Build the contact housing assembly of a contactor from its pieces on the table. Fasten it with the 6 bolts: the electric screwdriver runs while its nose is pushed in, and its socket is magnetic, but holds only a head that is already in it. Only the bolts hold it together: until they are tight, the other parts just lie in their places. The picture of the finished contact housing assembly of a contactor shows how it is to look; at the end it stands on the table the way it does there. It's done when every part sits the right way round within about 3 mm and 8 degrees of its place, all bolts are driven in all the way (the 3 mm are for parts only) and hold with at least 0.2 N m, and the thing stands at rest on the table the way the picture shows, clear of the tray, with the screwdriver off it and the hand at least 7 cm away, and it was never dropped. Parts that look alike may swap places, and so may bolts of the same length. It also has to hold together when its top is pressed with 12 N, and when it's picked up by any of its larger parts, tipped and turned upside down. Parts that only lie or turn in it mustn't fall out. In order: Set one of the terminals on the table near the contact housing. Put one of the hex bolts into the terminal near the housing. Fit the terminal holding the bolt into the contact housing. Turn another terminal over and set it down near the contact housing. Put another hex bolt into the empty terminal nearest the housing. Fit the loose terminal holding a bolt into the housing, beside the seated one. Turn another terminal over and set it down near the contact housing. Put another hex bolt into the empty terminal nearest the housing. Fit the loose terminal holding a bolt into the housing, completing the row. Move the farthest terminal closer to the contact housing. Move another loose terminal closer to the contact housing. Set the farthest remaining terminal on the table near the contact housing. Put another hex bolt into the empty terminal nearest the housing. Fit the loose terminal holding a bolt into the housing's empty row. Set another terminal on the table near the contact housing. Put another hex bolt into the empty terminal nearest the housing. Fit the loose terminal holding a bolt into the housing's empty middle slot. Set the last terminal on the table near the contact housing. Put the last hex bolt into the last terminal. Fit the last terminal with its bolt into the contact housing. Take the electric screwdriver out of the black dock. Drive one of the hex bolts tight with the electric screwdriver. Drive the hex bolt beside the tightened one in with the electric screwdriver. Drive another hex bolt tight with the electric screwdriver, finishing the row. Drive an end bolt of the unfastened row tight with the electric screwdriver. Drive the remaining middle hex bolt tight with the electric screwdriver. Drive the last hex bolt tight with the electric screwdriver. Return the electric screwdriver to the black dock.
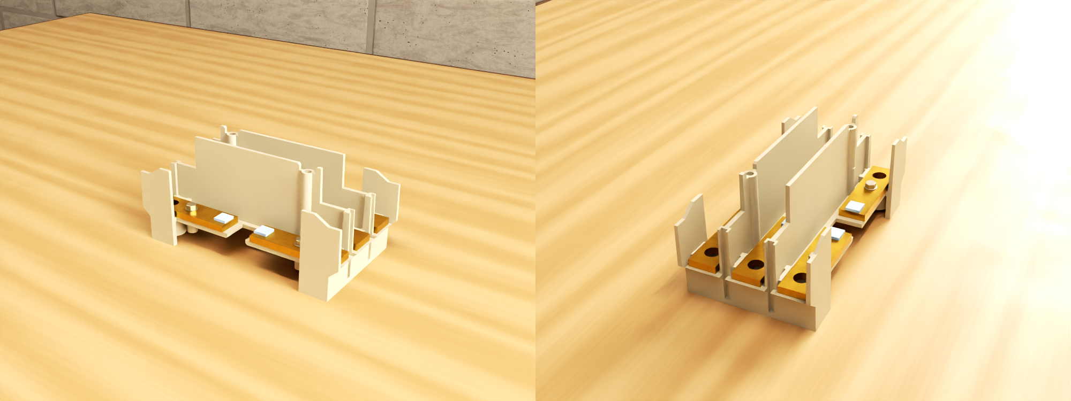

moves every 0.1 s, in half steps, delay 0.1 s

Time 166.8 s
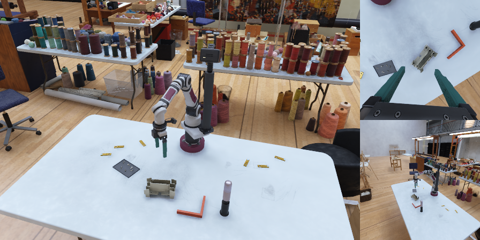C533 R475728520500600500548500412080

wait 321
R500496500
R498492500
R493482503
R483480511500502502462
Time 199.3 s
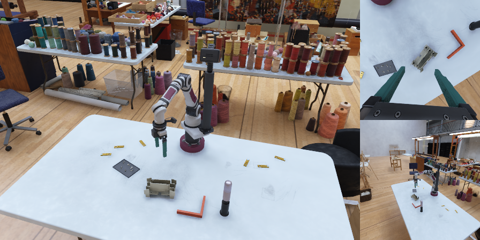C533 R475727520500600500548500412080

R465496523500504502500
R448516536497506504500
R433534545497508504500
R428544553497508505500
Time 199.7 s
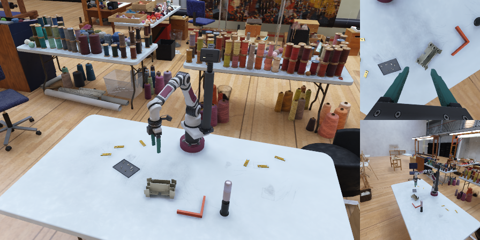C533 R465728526498600498544499410044

R423548556499508506500
R423546556499510506500
R421548555499510506500
R419550555498510508500
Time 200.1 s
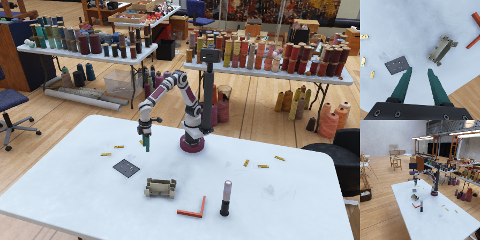C533 R451737536496600497539498408042

R420548553498510508500
R421546555498510508500
R423546558498510508500
R421546557498510508500
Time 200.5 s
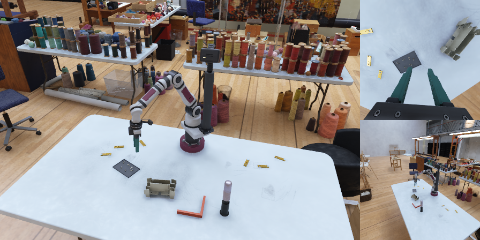C533 R433748549491600495532498405042

R419548557500510508500
R419550557500510508500
R419550557498510508500
R419548555498510508500
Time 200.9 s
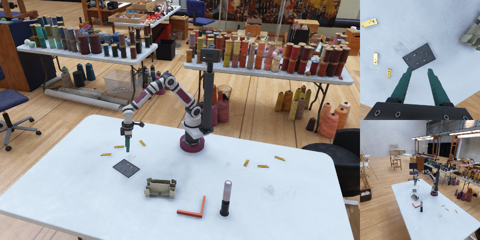C533 R419757559488599495526498404042

R416548552500512508500
R416550552500512508500
R418550552500510510500
R419550555500510510500
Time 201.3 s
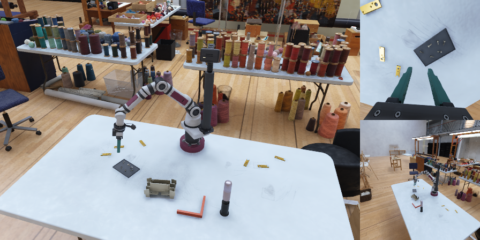C533 R402767570484599495519498402042

R421548557500512508500
R423546558500512508500
R426548554500512508500
R431548549500510508500
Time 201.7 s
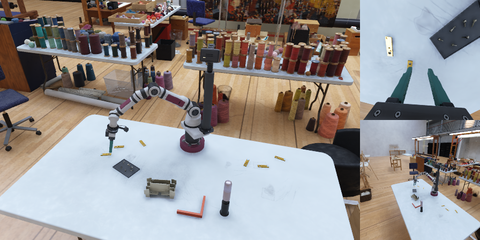C533 R386777582479598497511499401042

R445546540500508508500
R462538527501506506500
R479526512
R491514502
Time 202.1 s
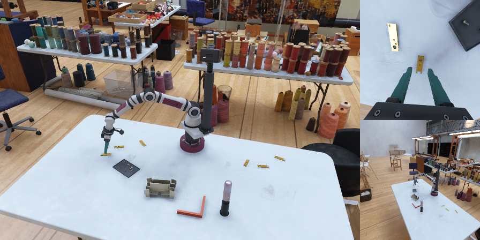C533 R376785589476597498506499400042

R498506500
hold
hold
hold
hold
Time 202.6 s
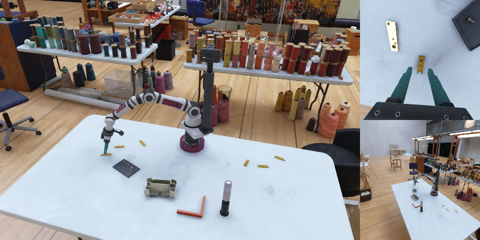C533 R375787589475597498506500400042

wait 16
R500504500
R498508500
R496516497500502500500
R495524497500504502500
R496524497
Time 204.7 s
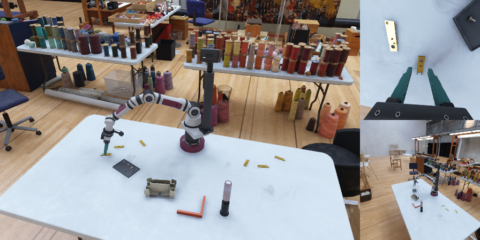C533 R375789589475597498505499400042

R498518500
R500512500
hold
hold
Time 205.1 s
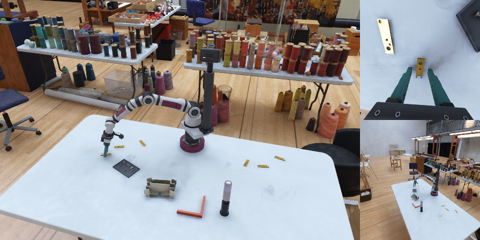C533 R374792588474597498504499400042

R500500500500500500471
hold
hold
hold
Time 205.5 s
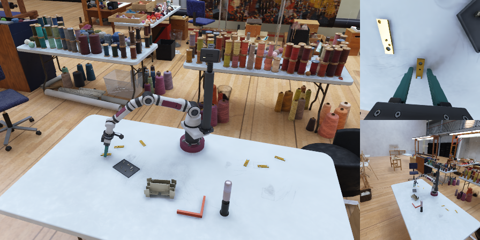C533 R375793588474597498504499400029

hold
hold
hold
R500500500500500500492
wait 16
R500496500
R502490500
R507476495500496498500
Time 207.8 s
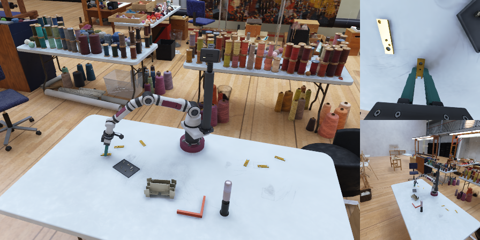C533 R375792588474597498504499400018

R517464489500488498500
R537458477501472496500
R560462465499458494500
R581470455500446492500
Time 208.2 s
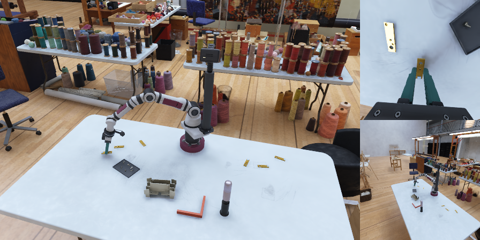C533 R378786586475597496513500401018

R592480450500438490500
R599488447500434492500
R601492447499434494500
R600494449497434493500
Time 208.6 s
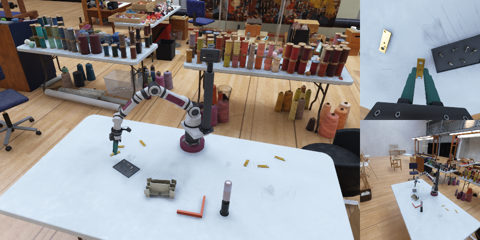C533 R399781575483598487557498418018

R600496451497436493500
R600496451497436495500
R600498451496436497500
R598500449496436499500
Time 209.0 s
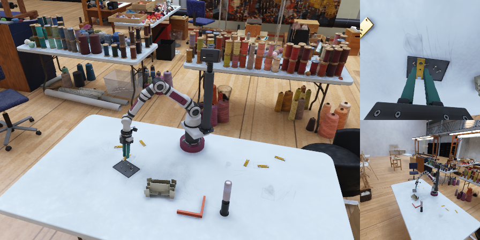C533 R419780566493598480587496451018

R601504447496438499500
R601506447496438499500
R600508449496440501500
R598512451496440501500
